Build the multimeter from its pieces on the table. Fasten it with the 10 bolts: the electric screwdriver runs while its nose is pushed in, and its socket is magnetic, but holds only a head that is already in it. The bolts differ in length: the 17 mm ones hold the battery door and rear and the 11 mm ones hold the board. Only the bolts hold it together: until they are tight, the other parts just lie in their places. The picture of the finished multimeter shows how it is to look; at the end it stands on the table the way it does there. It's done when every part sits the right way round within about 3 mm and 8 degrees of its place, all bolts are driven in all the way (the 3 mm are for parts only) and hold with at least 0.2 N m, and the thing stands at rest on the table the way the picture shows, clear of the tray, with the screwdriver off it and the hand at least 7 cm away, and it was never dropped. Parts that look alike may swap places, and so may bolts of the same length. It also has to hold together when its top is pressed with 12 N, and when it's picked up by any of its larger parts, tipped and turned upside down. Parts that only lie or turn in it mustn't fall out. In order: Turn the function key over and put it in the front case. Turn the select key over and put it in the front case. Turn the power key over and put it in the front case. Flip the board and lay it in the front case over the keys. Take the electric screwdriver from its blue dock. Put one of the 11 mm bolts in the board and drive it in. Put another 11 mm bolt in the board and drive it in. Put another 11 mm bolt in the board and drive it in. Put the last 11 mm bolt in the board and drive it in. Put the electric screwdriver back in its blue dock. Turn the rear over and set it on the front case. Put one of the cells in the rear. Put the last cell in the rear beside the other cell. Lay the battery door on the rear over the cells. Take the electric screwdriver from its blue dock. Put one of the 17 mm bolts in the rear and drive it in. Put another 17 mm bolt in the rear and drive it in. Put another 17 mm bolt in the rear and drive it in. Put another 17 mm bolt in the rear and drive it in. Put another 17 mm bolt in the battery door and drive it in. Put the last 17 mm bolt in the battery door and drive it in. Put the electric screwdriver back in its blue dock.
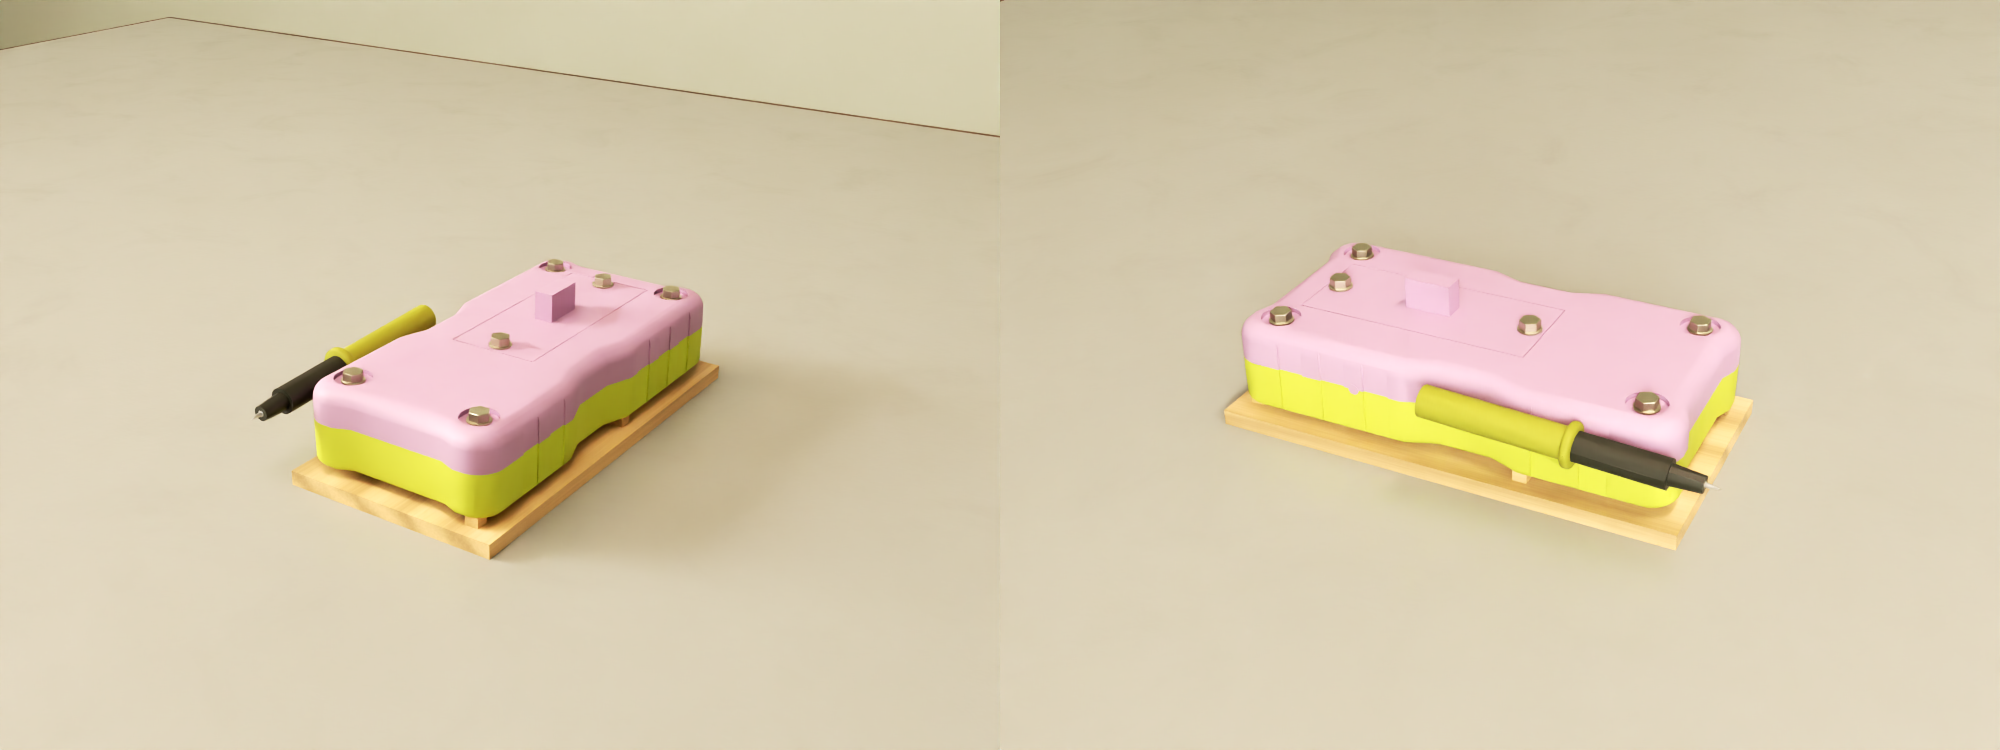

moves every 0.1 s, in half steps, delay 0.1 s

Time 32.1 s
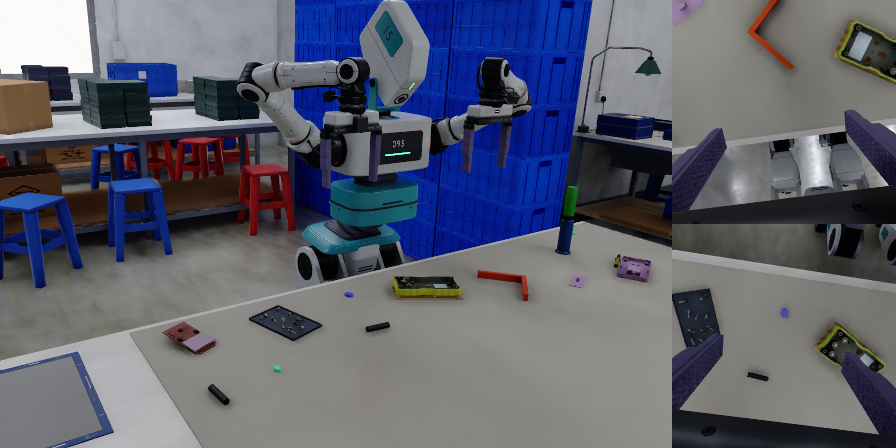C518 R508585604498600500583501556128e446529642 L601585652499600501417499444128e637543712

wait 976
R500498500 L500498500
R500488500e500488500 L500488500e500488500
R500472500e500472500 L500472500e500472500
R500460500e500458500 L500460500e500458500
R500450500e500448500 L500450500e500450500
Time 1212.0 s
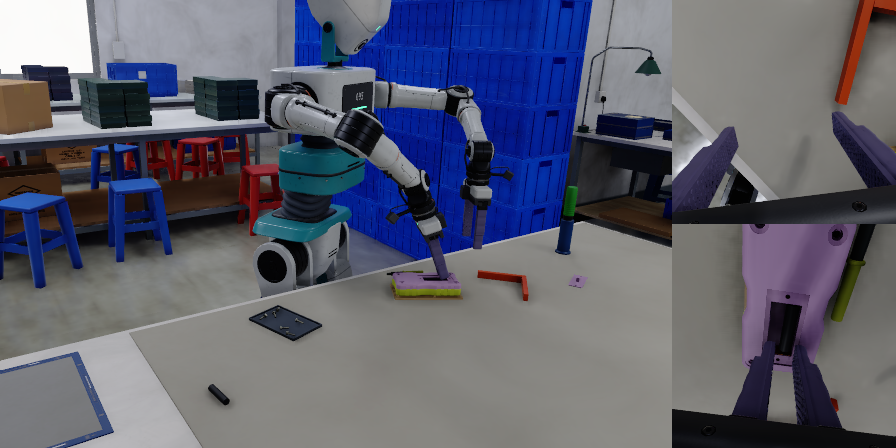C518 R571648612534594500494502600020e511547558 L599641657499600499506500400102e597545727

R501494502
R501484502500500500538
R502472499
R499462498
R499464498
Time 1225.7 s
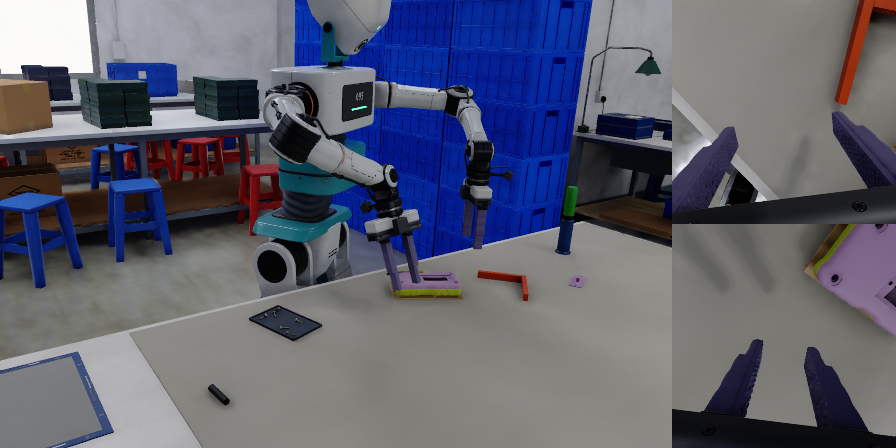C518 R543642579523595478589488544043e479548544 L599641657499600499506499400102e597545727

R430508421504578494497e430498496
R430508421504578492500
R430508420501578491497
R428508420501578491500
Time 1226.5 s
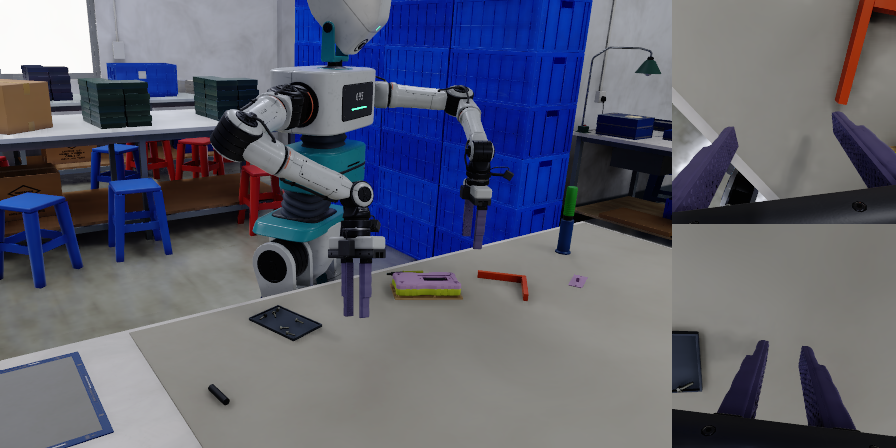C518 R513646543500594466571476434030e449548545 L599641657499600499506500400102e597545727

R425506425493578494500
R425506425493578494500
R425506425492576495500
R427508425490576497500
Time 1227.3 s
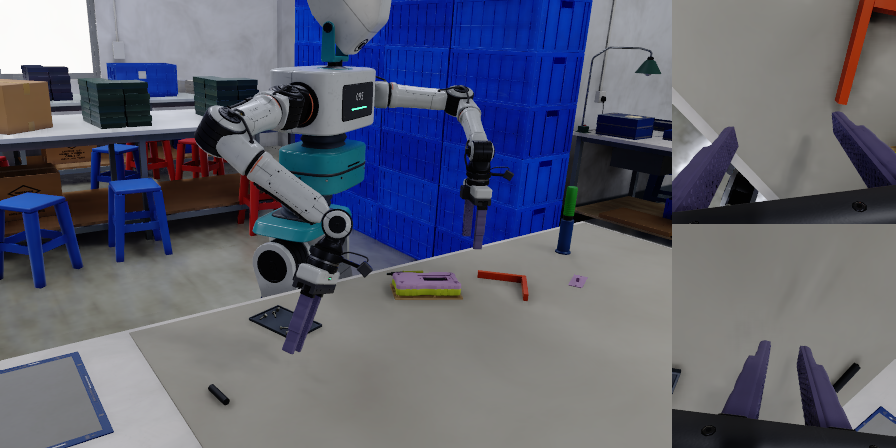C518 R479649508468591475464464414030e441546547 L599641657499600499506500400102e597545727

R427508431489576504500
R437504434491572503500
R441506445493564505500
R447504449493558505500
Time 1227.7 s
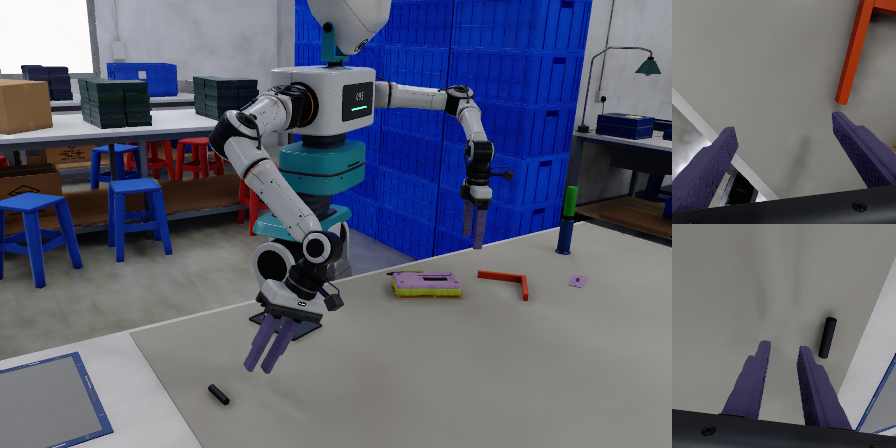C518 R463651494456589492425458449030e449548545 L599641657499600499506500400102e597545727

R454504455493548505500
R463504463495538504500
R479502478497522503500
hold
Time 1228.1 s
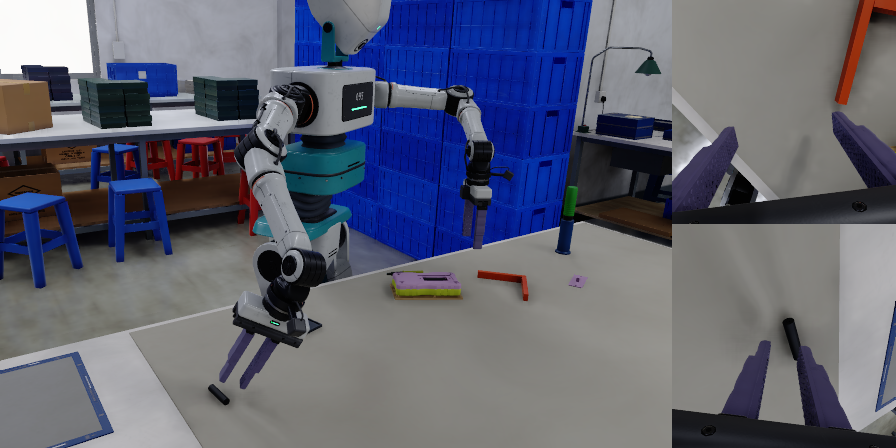C518 R453652485453588505413455479030e461556544 L599641657499600499506500400102e597545727

hold
hold
hold
hold
hold
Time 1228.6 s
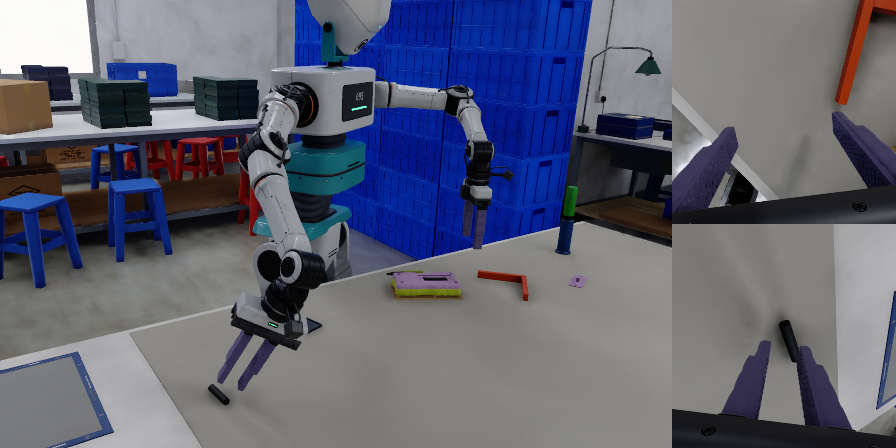C518 R453652485452588505414454480030e463557544 L599641657499600499506500400102e597545727

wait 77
R497500499499498498500
R492502501500490489500
R484502504501478478500
R478504508503466467500
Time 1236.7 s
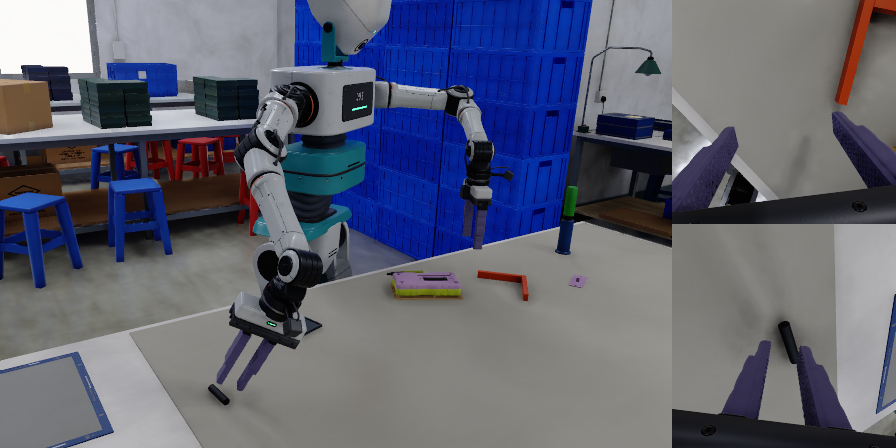C518 R452652485455589503413457477030e459555544 L599641657499600500506500400102e597545727

R476504511504460458500
R475502514507458455500
R475502514510460458500
R479506512511468466500
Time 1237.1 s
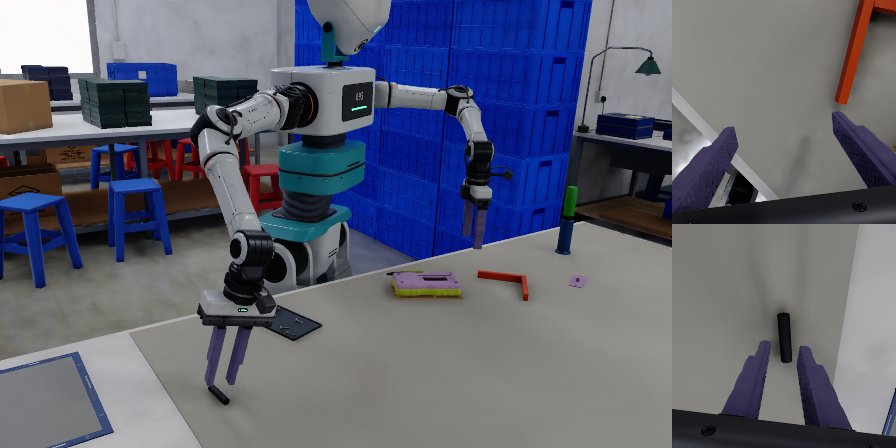C518 R447653487482598496415482451030e436545549 L599641657499600499506499400102e597546727

R484510508508478476500
R493516505504488488500
R496520501
R500518500
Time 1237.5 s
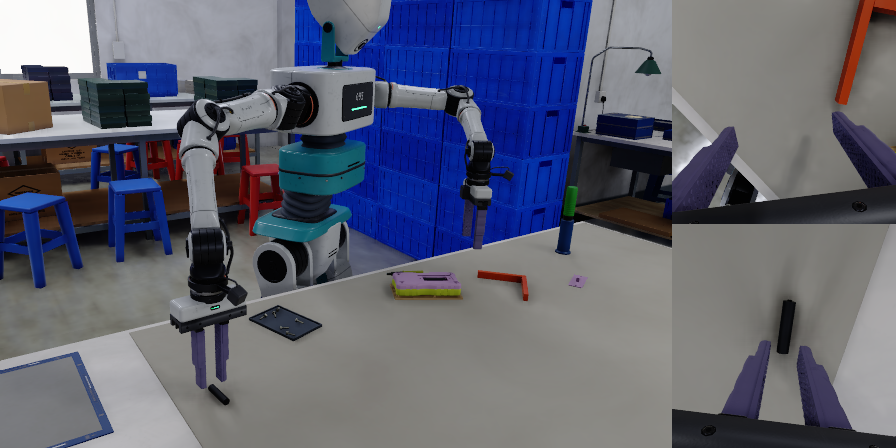C518 R444655489501600500423501436030e432544551 L599641657499600499506500400102e597545727

R500514500500500500500
hold
hold
hold
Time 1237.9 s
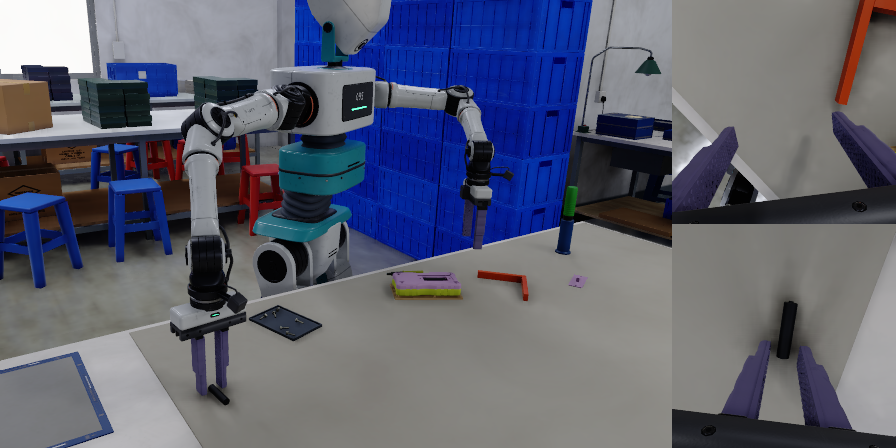C518 R444658489501600500424501436030e434545550 L599641657499600499506500400102e597545727

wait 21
R500500500500500500497
hold
hold
hold
hold
R500500500500500500497
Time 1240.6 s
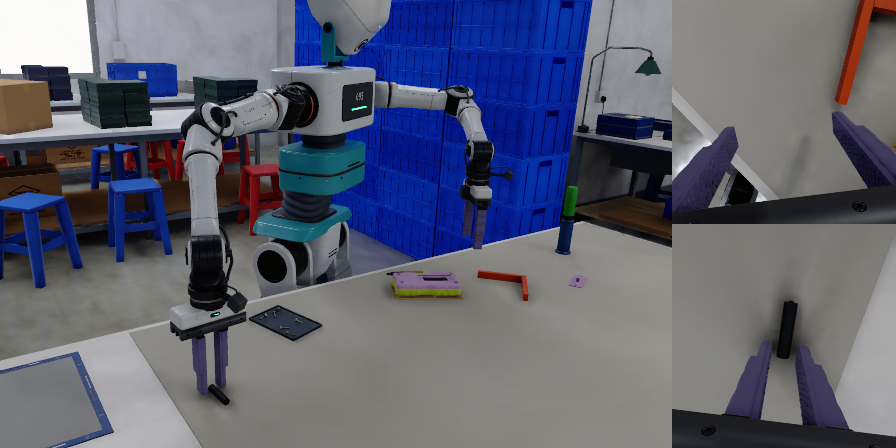C518 R444658489501600500423501436027e434545550 L599641657499600499506500400102e597545727

hold
R500500500500500500497
hold
R500500500500500500497
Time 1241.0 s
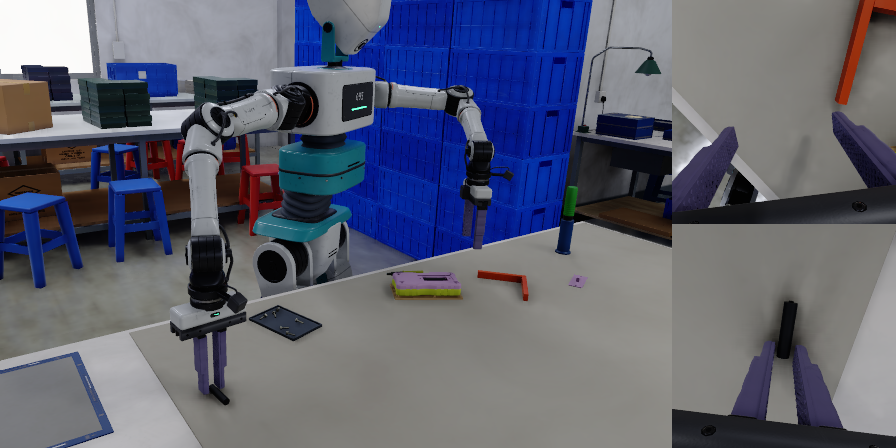C518 R444658489501600500423501436021e434545550 L599641657499600499506500400102e597545727

hold
R500500500500500500497
hold
R500500500500500500497
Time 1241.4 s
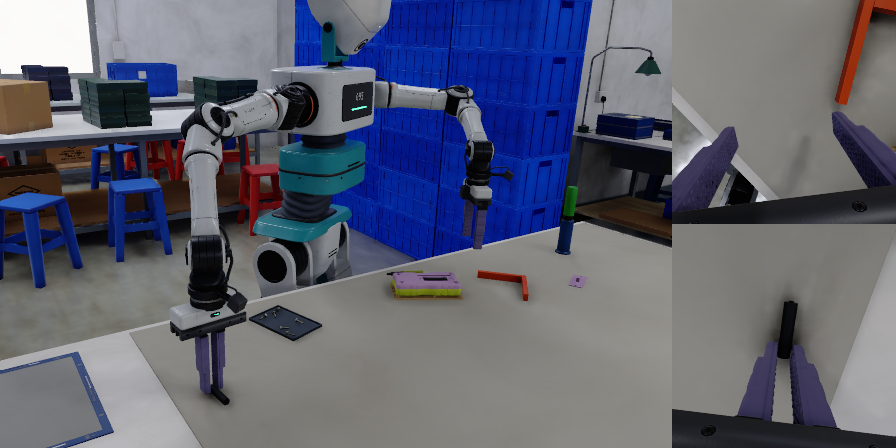C518 R444658489501600500423501436015e434545550 L599641657499600499506500400102e597545727

hold
R500500500500500500497
hold
hold
R500500500500500500497
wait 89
R500496500
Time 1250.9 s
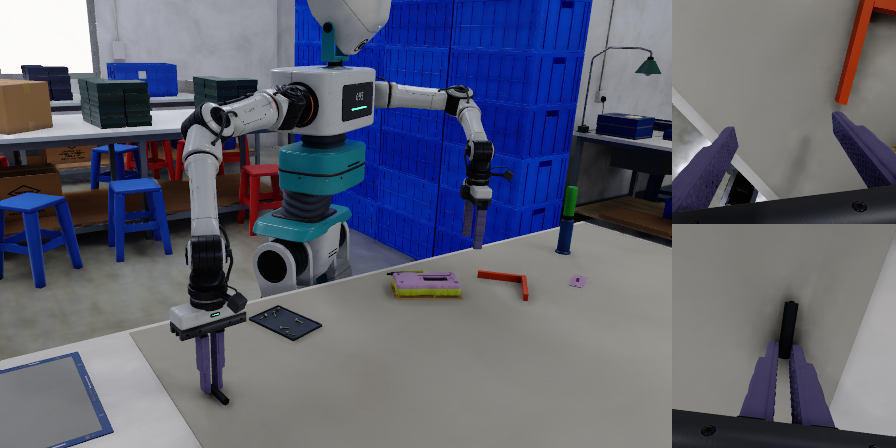C518 R444658489501600500423501436013e434545550 L599641657499600499506500400102e597545727

R500484500
R505474507502498499500
R518470521502494499500
R540470538500490500500
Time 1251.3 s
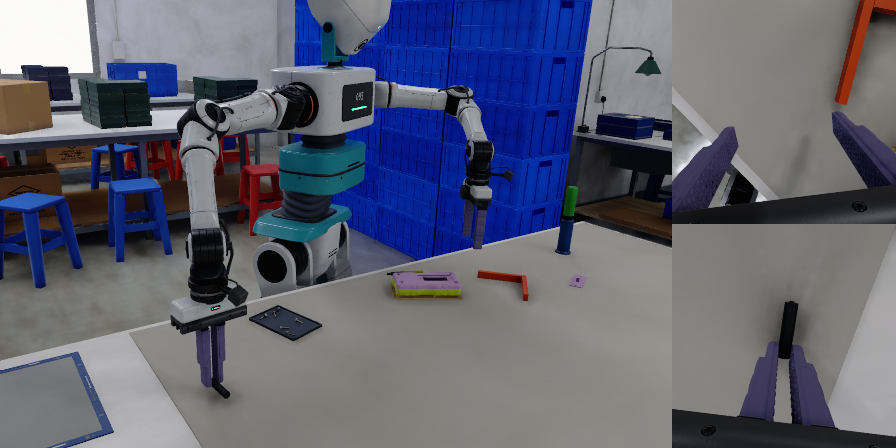C518 R445654490501600501424501435013e432544551 L599641657499600500506500400102e597545727

R560478559501484502500
R572488573503482503500e476490515
R575492577503480503500
R575492577503480501500
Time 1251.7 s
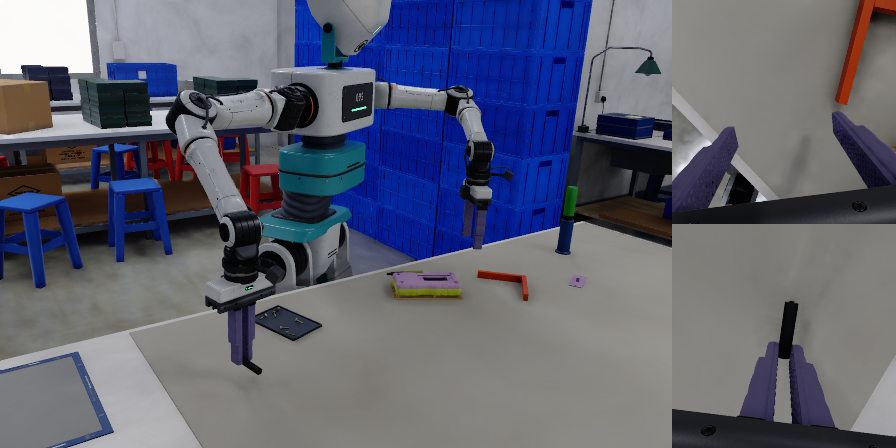C518 R459650503500600501433501426013e425540555 L599641657499600500506500400102e597546727

R572492578503480501500
R572492578503480503500
R574490579505480502500
R574490579504480500500
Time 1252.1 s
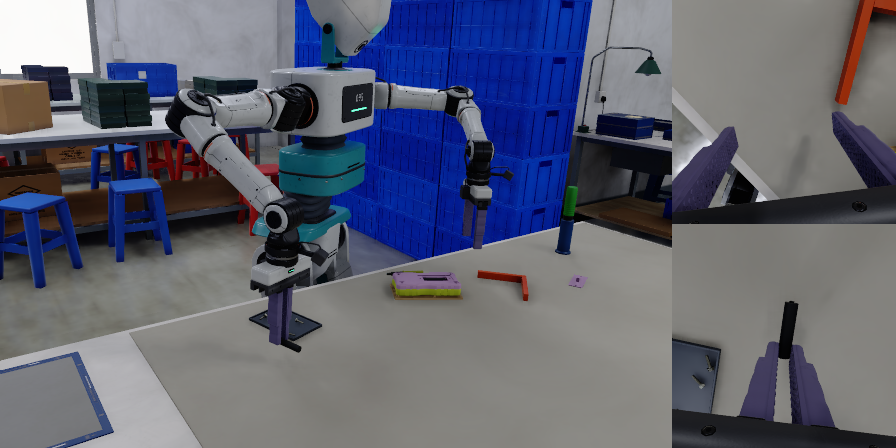C518 R475648520497600502445500416013e424539555 L599641657499600500506500400102e597546727

R574490579503480501500
R574490579503480503500
R575490577503480503500
R575490577501480502500
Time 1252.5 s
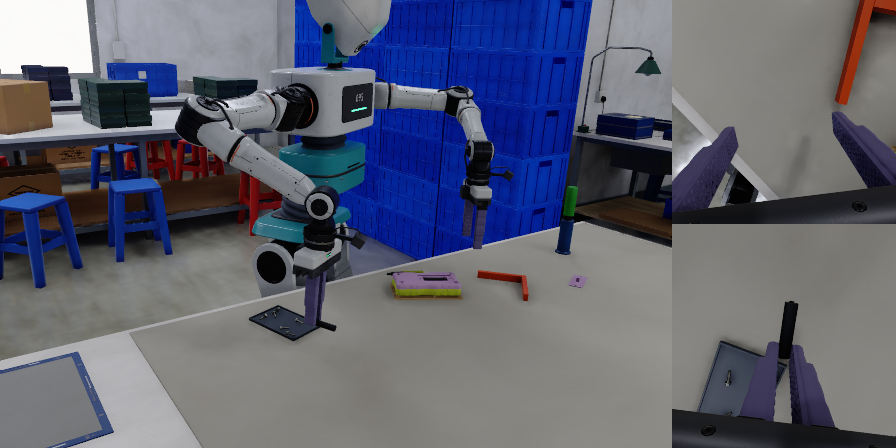C518 R492646538495600503459501409013e430542552 L599641657499600500506500400102e597546727

R574492577501482502500e562520477
R574492577503482503500
R577490574503480503500 L500500500
R574492577501480504500
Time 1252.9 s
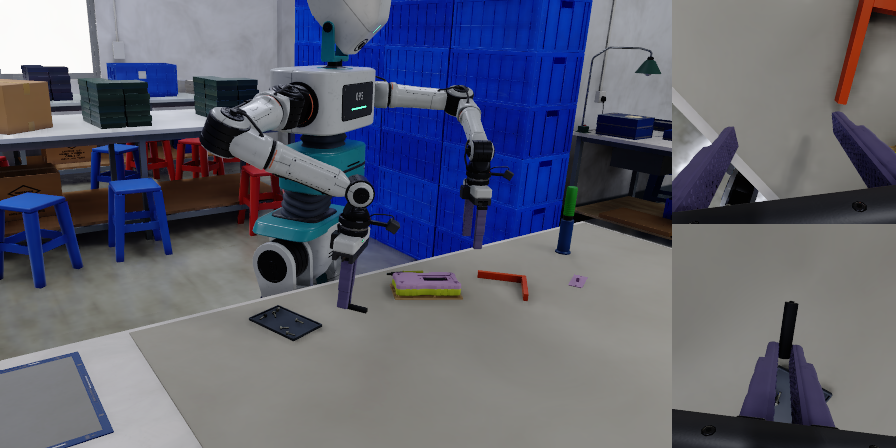C518 R509644554492600503472501404013e443547546 L599641657499600500506500400102e597545727

R574490577501480502500
R575490577501480502500
R575490577501480502500
R573490575501480502500e606516510
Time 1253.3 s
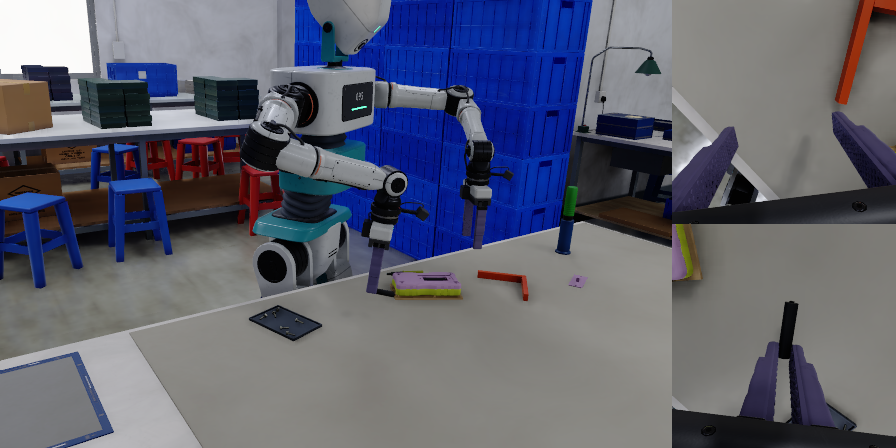C518 R526641572489599502488501401013e464553544 L599641657499600500506500400102e597545727

R573490575501480502500
R573492575501480504500
R572494573500484506500
R573496571499488509500
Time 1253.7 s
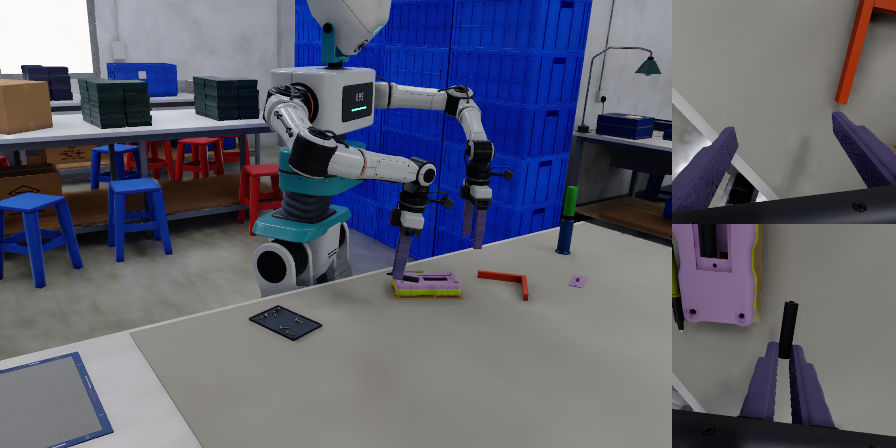C518 R543640588486599501503501400013e488556547 L599641657499600500506500400102e597546727

R575500570499494515500
R572504567499498520500
R558506553499500515500
R539504537500500511500
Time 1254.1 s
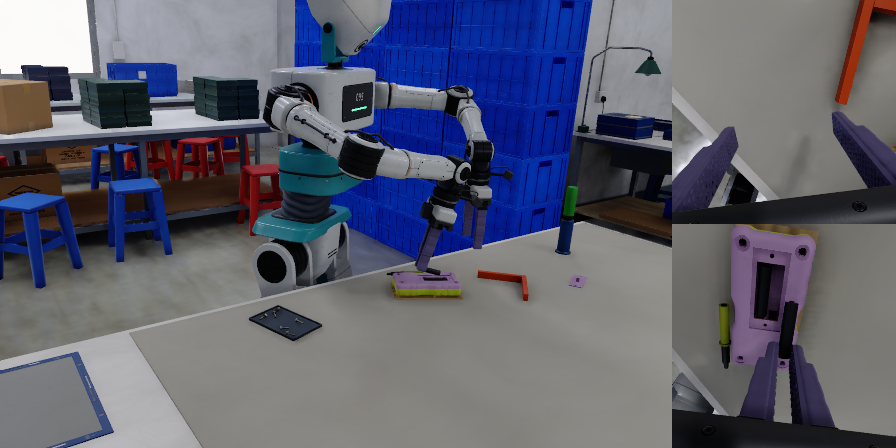C518 R559640603474596499507501400013e513560561 L599641657499600500506500400102e597546727

R517502517
hold
hold
hold
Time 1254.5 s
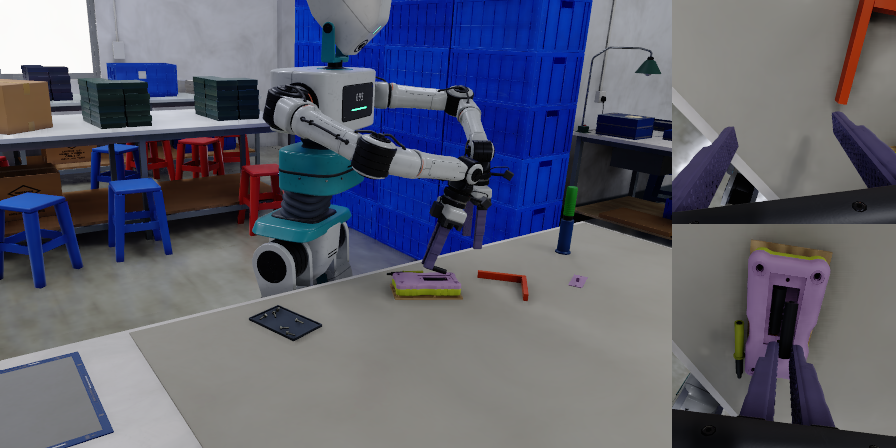C518 R562640607470595499507501400013e520561568 L599641657499600500506500400102e597546727

hold
hold
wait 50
R502504499498500501500
R503508501
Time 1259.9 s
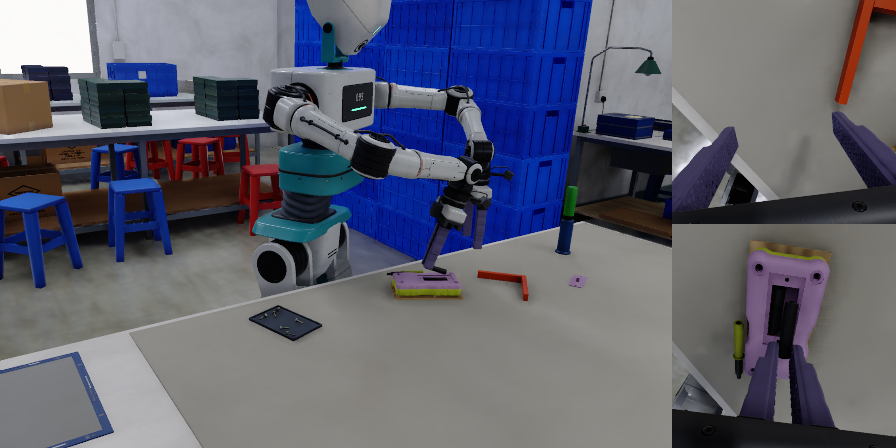C518 R562641606471596499507501400013e520561568 L599641657499600499506500400102e597546727

R501514502
R502520499
R502520499
R502516499
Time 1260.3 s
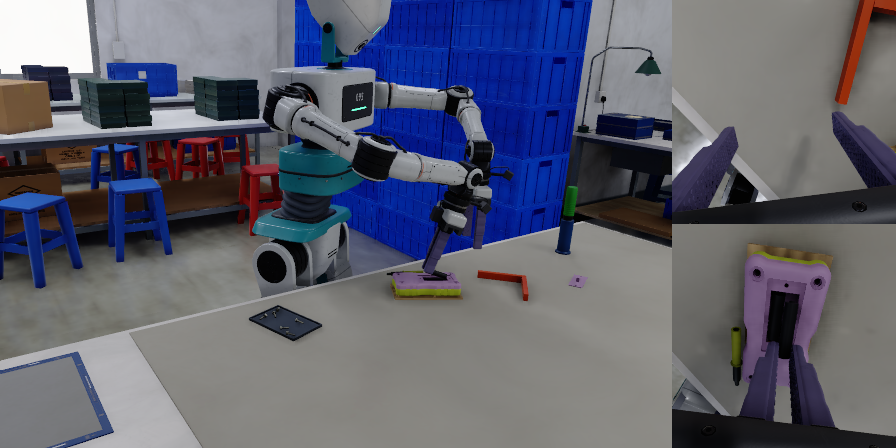C518 R563644606470595498506500400013e521562569 L599641657499600499506500400102e597546727

R500514500
R500514500
R503512501
R504508500
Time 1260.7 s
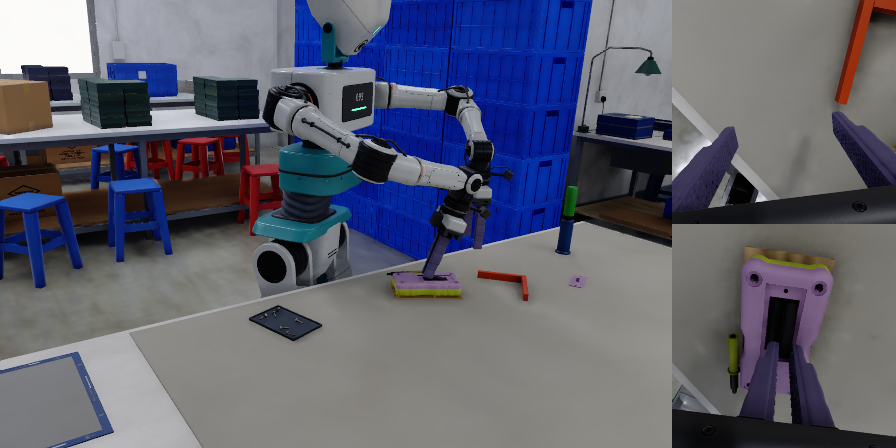C518 R563647606470595498507500400013e521564570 L599641657499600499506500400102e597546727

hold
R502502499
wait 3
R500502500499500503500
hold
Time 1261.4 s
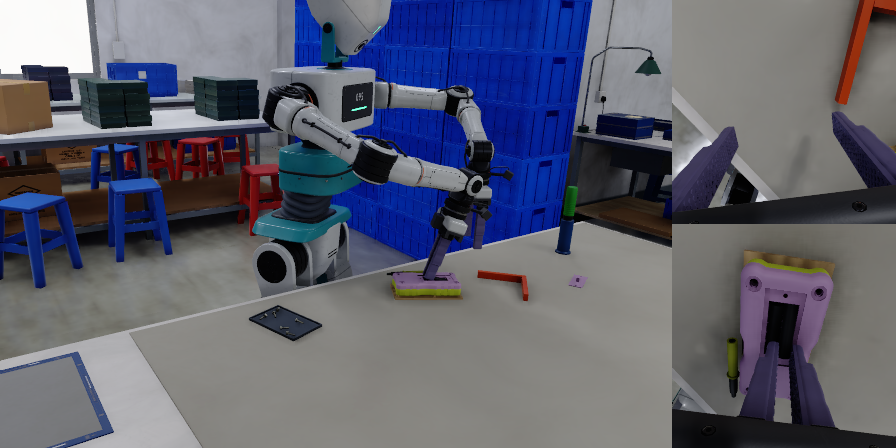C518 R563648607470596498507500400013e521564571 L599641657499600499506500400102e597546727

R500502500500500500500
hold
hold
R500502500500500500507
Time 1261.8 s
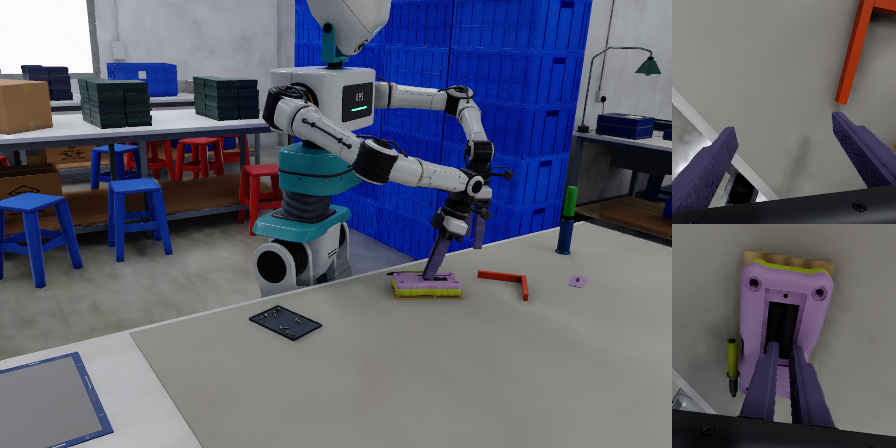C518 R563648607470595498507500400013e521565571 L599641657499600499506500400102e597546727

hold
hold
R500500500
R500494500
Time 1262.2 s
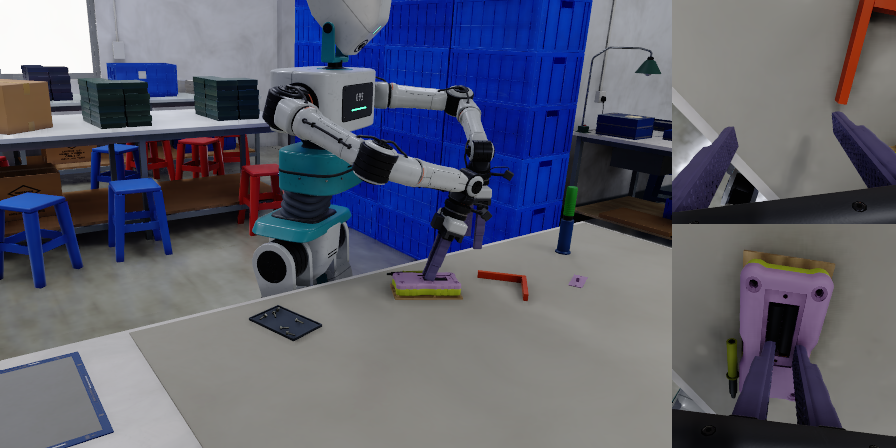C518 R563648606470595498507500400020e521565571 L599641657499600499506500400102e597546727

R500488500
R500478500500500500538
R500466500
R500462500
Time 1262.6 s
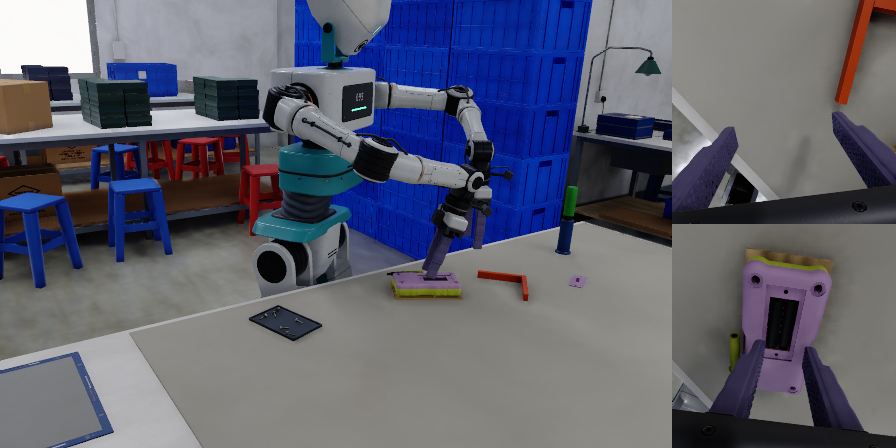C518 R563645607470595498507500400052e521563570 L599641657499600499506500400102e597546727

R500468500
R500480500
R500492500
hold
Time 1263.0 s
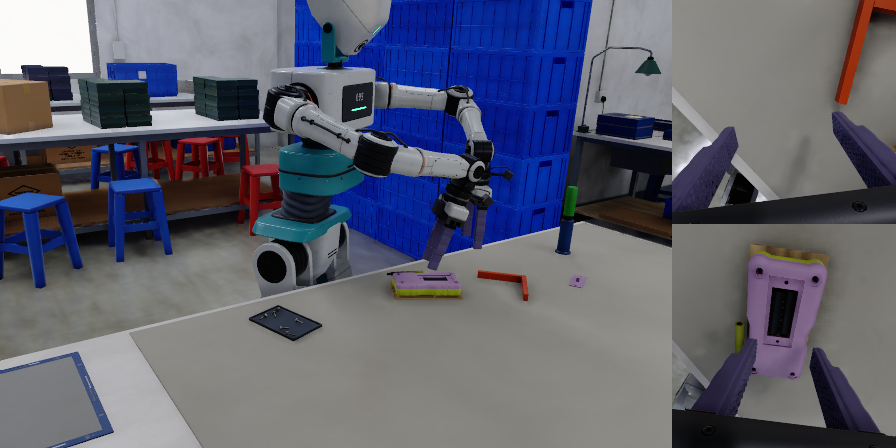C518 R563639607470595498507500400058e521560569 L599641657499600499506500400102e597546727

hold
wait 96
R501494502 L500494500 B500500503
R504494505500498500500 L500494506500498500500 B500500510
R511498513500496500500 L503498518500494500500 B500500520
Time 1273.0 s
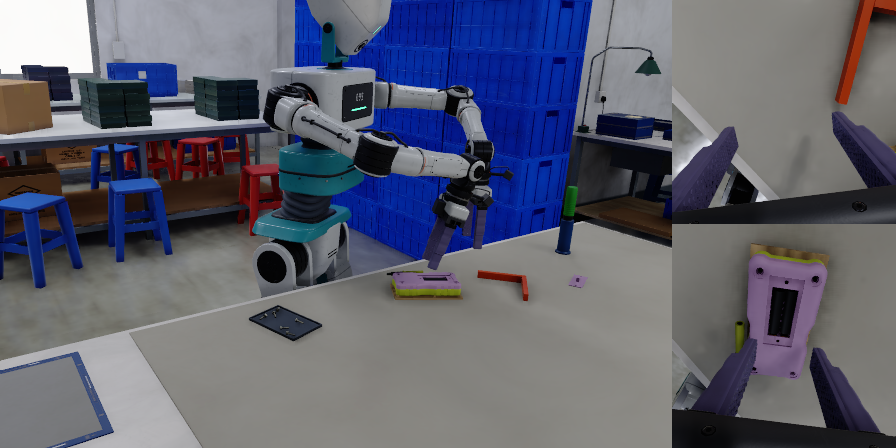C518 R564638607470595498507500400058e522560569 L599640658499600500507500400102e596545728

R516500520500494500500 L506502528498492501500 B500500529
R517500523500492500500 L506500532498492501500 B500500537
R517500523500492500500 L502500533500494500500 B500500545
R515500522500492500500 L501500532500494500500 B500500553
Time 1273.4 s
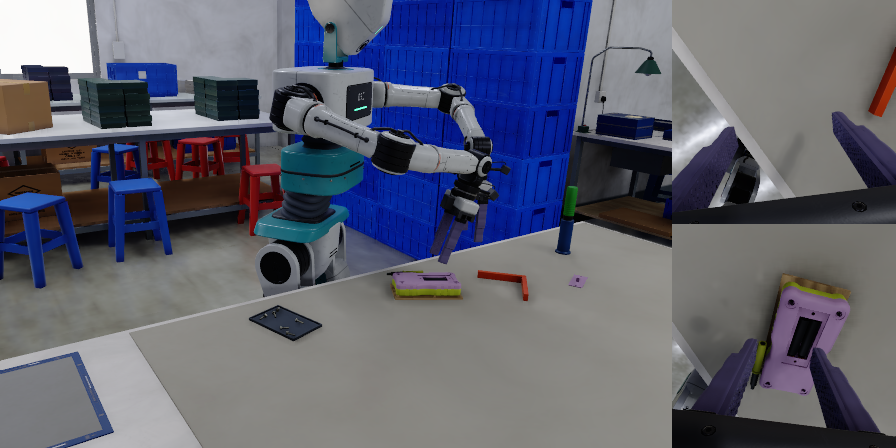C518 R572638618470595494520500402058e534560577 L601640673499600499520499402102e591545743

R513500523500492500500 L499500530500492500500 B500500560
R511500524500494500500 L498500529500492500500 B500500566
R510500520499494498500 L496500525500494500500 B500500570
R506500517499494498500 L495500521501496502500 B500500574
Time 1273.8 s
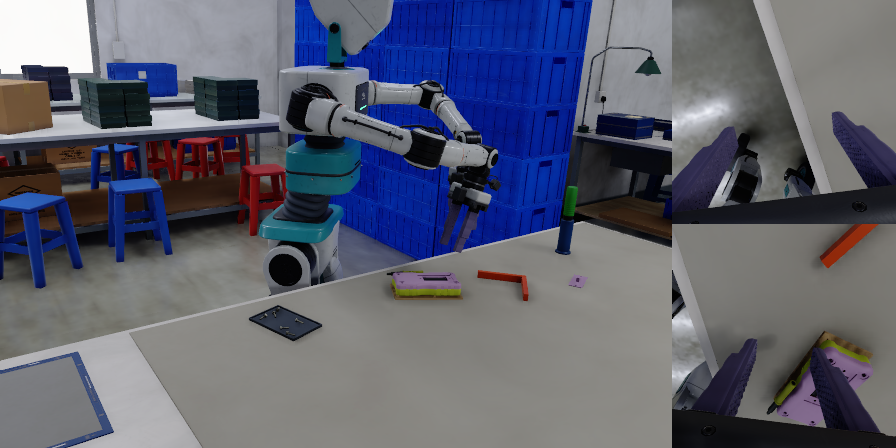C518 R584638641472595488542501409058e554560594 L600640701499600498542499409102e576545768

R504500516 L496500517503496501500 B500500577
R503500514500498500500 L495500515502496499500 B500500579
R502500510500498500500 L495500510 B500500580
L496500506 B500500580
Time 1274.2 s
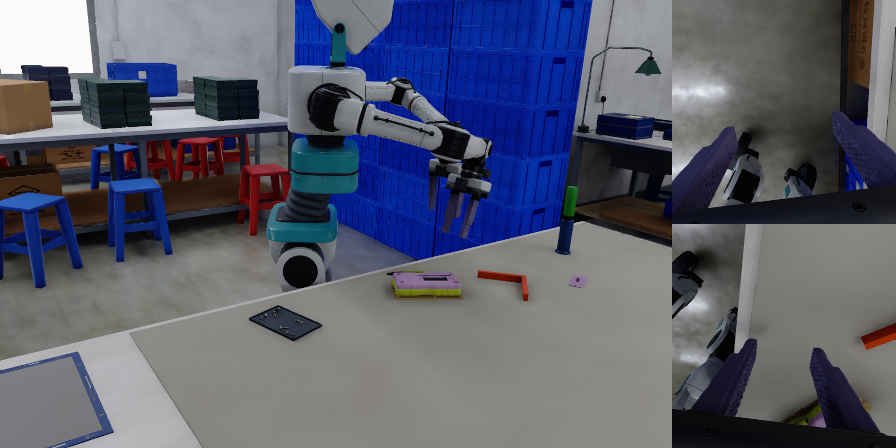C518 R591638670476595480564500424058e572560618 L590640732500600499565499424102e551544790

R500500500 B500500579
L501500497 B500500576
R500500496 L504500494 B500500572
R502500489502502499500 L507500491500502500500 B500500567
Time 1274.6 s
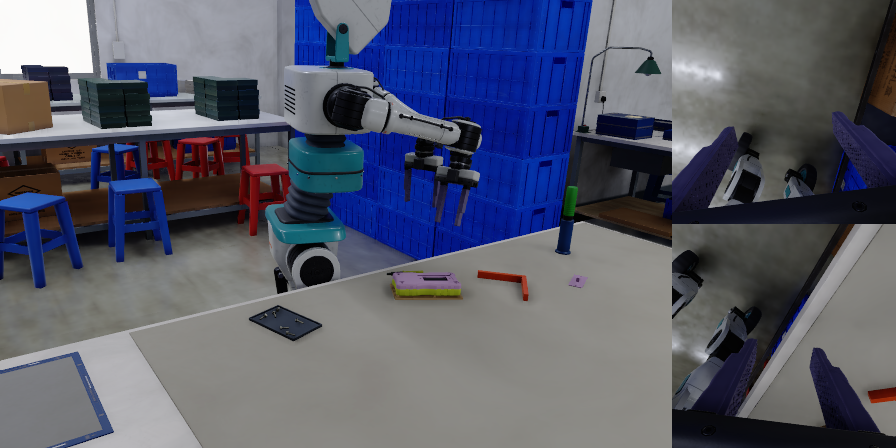C518 R590638697482595475581500442058e584560642 L574640757500600499581499442102e522544804

R503500486502504499500 L510500488500504500500 B500500562
R503500484500504500500 L514500486500504500500 B500500556
R506500483500506500500 L517500487500504500500 B500500549
R508500480500506500500 L518500485500506500500 B500500541
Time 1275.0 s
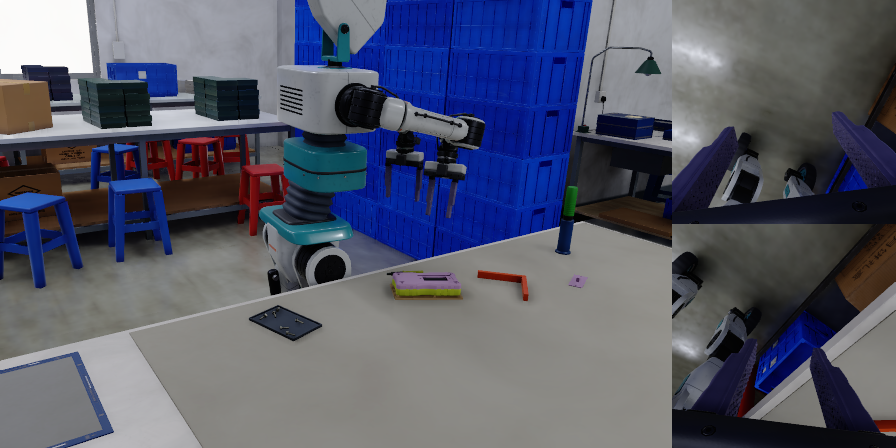C518 R586638715487595473590500457058e591560660 L560640771500600499590499457102e500545808

R508500476500506500500 L521500482500508500500 B500500533
R509500473500508500500 L525500482500508500500 B500500524
R511500472500508500500 L527500479500508500500 B500500515
R511500472501508502500 L526500478500508500500 B501500506
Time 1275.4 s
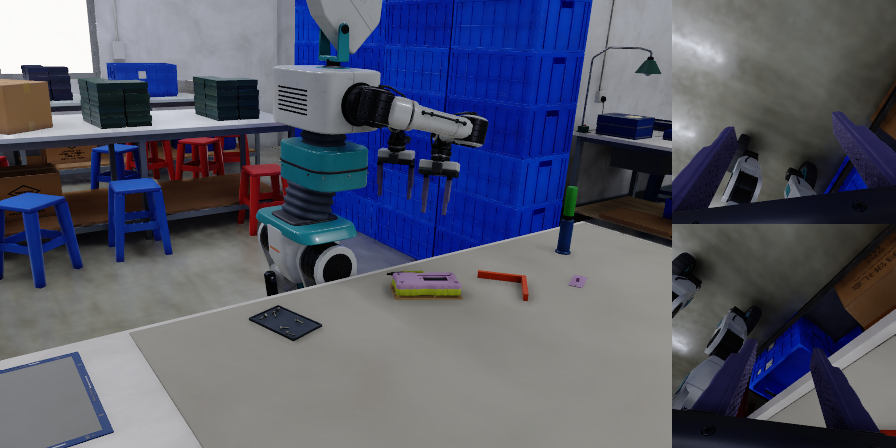C518 R584638721489595472592500461058e595560666 L554640776500600498592499461102e491545807

R511500472501508502500 L525500480500506500500e530496484 B509500501
R509500478500506500500 L522500483500506500500 B524500499
R507502489 L516502492 B539500500
R506510498 L508510499 B549500500
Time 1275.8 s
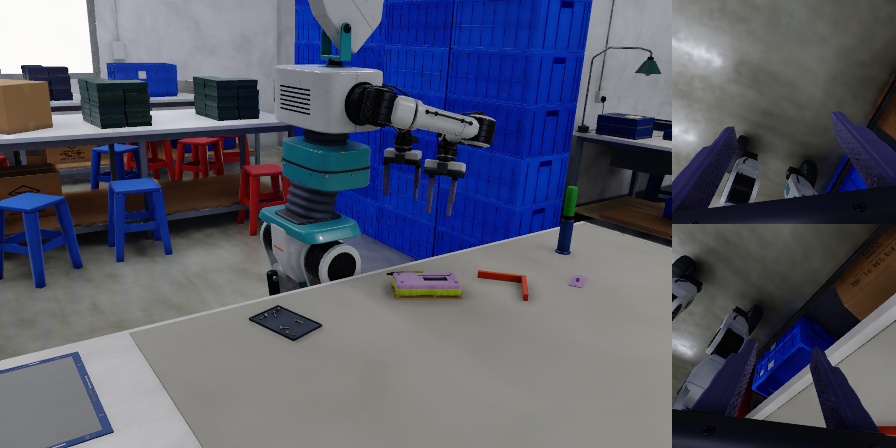C518 R589637718487596473591500457058e601560663 L562640774501600499590499457102e499545807

B551500500
B545500500
L500498500 B532500500
B515500500
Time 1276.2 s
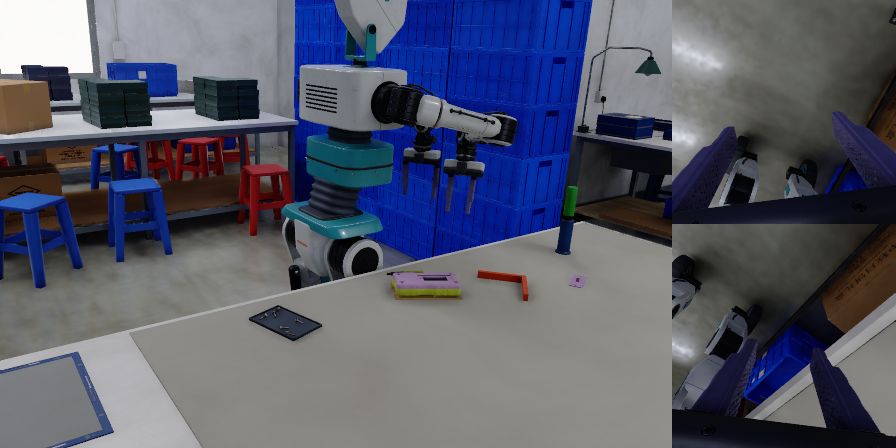C518 R607639730487595473590500457058e619560675 L581641786500600498590499457102e518545818

R497492497 L499492496 B503500498
R497492493500502500500 L500492494502502499500 B498500492
R504496488500504500500 L509496490500504500500 B498500486
R508502482500506500500 L517502487500504500500 B500500479
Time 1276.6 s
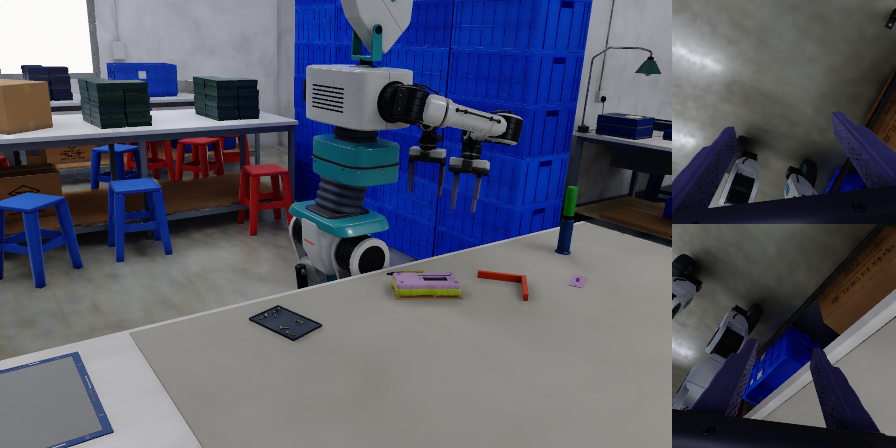C518 R610638731486595473590500456058e622560676 L585640787500600499590499456102e523545820

R508502480500506500500 L518502485500504500500 B501500472
R505500479500506500500 L517500483500506500500 B500500466
R505500479500506500500 L517498483500506500500 B500500460
R503500480500504500500 L516498481500506500500 B500500454
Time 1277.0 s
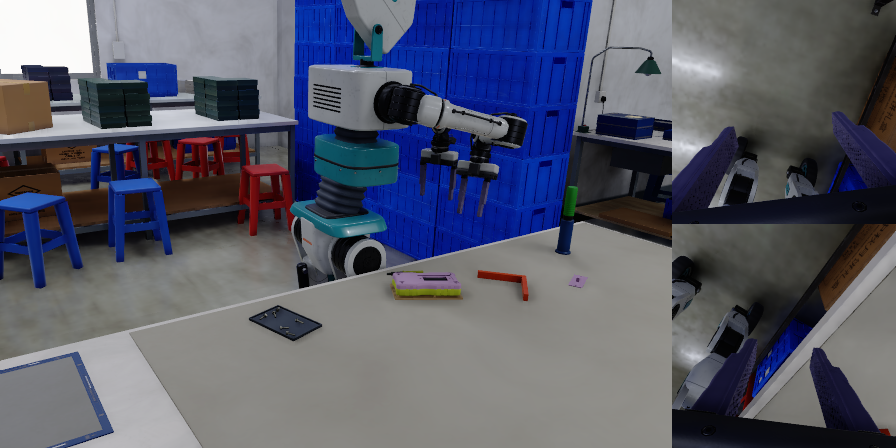C518 R614638718483595475583500445058e621560661 L595640777500600498584499445102e536546816

R503500480500504500500 L515500482500506500500 B501500449
R501500480500506500500 L513500482 B501500444
R502500482 L512500485502504499500 B500500439
R500500483500504500500 L511500483500506500500 B499500434
